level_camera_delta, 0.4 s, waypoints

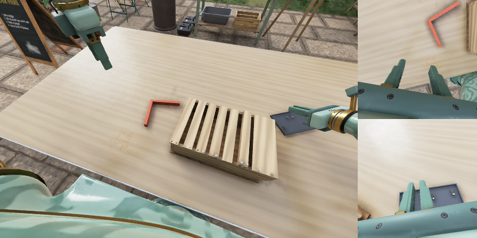R 449 401 308, -20 60 78, 97 0 25, 11. L -215 214 338, 0 100 -1, 67 -1 -74, 49. Base. Head 18 57. Camera 460, 0 84 55, 100 0 0

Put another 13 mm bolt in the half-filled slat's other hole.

R511520487507500502500 L500500500 B500500500
